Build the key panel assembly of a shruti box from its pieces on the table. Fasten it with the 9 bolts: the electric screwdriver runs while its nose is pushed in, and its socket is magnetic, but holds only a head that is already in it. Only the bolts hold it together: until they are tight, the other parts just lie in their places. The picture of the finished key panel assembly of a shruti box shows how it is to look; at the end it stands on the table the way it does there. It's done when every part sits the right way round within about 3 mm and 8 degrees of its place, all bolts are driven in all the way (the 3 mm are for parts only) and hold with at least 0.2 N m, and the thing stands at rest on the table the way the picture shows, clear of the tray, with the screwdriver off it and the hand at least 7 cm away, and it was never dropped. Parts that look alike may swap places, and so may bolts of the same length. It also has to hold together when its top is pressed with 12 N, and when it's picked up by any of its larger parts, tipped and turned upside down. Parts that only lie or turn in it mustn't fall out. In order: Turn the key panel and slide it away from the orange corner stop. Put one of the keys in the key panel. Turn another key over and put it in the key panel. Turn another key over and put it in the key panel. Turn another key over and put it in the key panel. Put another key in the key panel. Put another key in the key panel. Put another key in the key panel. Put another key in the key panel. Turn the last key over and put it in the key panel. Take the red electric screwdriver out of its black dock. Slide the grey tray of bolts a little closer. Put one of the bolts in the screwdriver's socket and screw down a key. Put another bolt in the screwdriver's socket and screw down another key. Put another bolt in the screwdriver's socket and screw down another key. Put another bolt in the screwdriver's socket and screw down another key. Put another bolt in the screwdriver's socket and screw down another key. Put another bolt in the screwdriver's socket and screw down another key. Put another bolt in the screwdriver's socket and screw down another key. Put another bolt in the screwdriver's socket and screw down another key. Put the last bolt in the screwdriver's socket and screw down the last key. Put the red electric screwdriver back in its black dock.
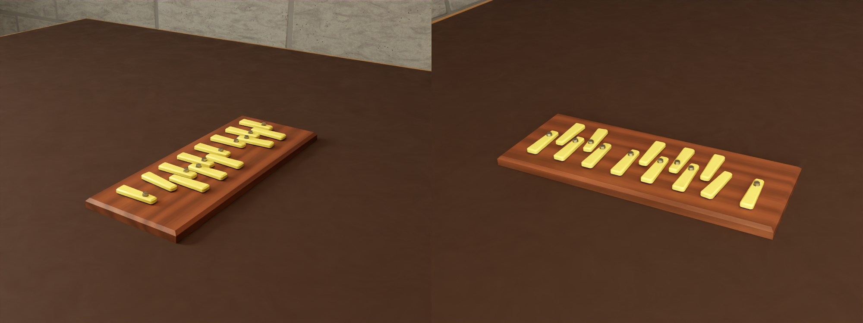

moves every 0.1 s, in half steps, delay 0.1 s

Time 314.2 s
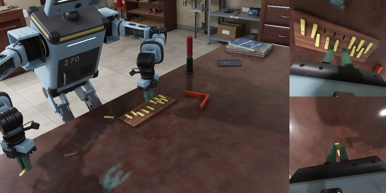C528 R376670439499600500594500466012e323603493 L493668546499600500564500577026e509608621

R568494572500472500500 L518490555500488500500
R569494574500472500500 L518492555500488500500
R569494574502472499500e523496494 L518492555500490500500
R570496572502472499500 L520492555501490502500
R570498572500472500500 L521492554501488502500
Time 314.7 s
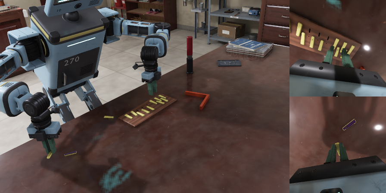C528 R396667461500600500600500493012e326603493 L498665563500600499556501583026e516607636

R568498572500474500500 L519492553502488499500
R568494572500474500500 L517492553502490499500
R568492570502472499500e552494494 L518490551500490500500
R570492572502472499500 L519490553500488500500
R568494572500474500500 L518492555500490500500
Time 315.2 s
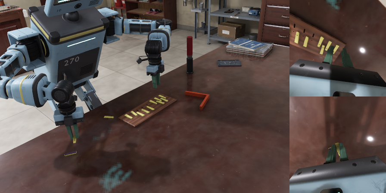C528 R415666480499600500598501519012e338603491 L503662577500600500546501589026e519605651

R566496573500474500500 L518492555500490500500
R566496573500472500500 L517490553500488500500
R568496572500472500500 L515492554501488502500
R569496574500472500500e573496509 L516492556502490501500
R566496573502472499500 L518490555502490499500e495488555
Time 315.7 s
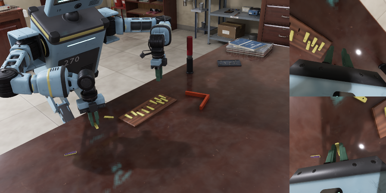C528 R434665500499600500590501544012e356603491 L508660593499600499537501593026e519604667

R566496571502474499500 L518490551500490500500
R568494570499474498500 L515492546500490500500
R565496567499474498500 L510496535500492500500
R558496559500476500500 L506498523
R544498546500482500500 L504500513500498500500
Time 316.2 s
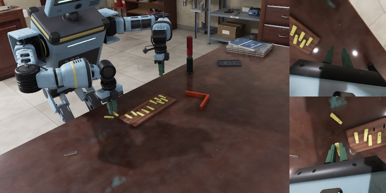C528 R452664519499600500576500565012e376603496 L511658604500600499529501596026e517602681

R530498533500488500500
R517498518500494500500
R508498508
hold
hold
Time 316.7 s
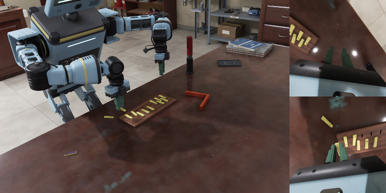C528 R458663525499600500571501571012e385603500 L512658606500600499528501596026e517602683

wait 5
B500501500
B500506500
R500500500500498500500 B500513500
B500521500
R503500503500500500500 B500527500
L502500501 B500531500
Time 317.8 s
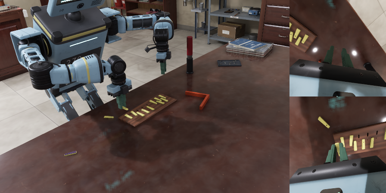C528 R461663529499600500570500571012e389603504 L515658609500600500528500596026e521602686

B500531500
B500530500
B500527500
B500521500
B500514500
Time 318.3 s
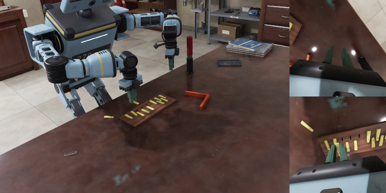C528 R472663540499600500570501571012e401603515 L527658620500600499528501596026e533602698

B500507500
hold
hold
hold
hold
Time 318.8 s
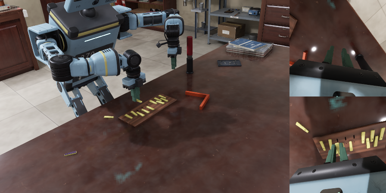C528 R476663543499600500570500571012e404603518 L530658623500600499528501596026e535602700

hold
hold
hold
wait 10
R500506500
R499516498
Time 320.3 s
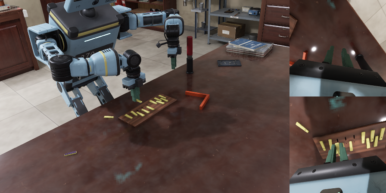C528 R476663543499600500570500571012e404603518 L530658623500600499528501596026e535602700

R498528499
R498536499
R499536498
R499534498
R500524500
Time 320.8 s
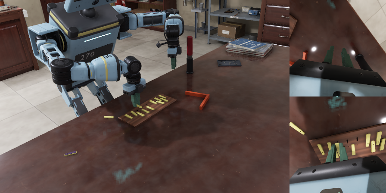C528 R476671543499600500570500571012e403607518 L530658623500600499528501596026e535602700

R500516500
hold
hold
hold
hold
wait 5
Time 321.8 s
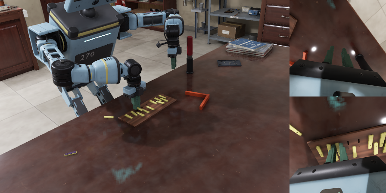C528 R476674543499600500570500571012e403609519 L530658623500600499528501596026e535602700

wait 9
R499502498
R499504498
R499506498
R501508498
R501510498
R500510500
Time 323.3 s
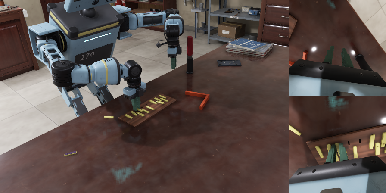C528 R476676542499600500570500571012e403610519 L530658623500600499528501596026e535602700

R500506500
R500504500
hold
hold
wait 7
R500500500500500500514
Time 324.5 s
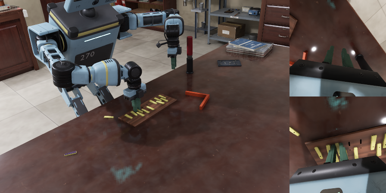C528 R476677542499600500570500571012e403611519 L530658623500600499528501596026e535602700

R500500500500500500506
hold
hold
hold
hold
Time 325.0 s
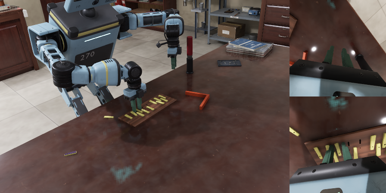C528 R476677542499600500570500571026e403611519 L530658623500600499528501596026e535602700

hold
hold
R500496500
R500490500
R499480498500500500505
R499472498
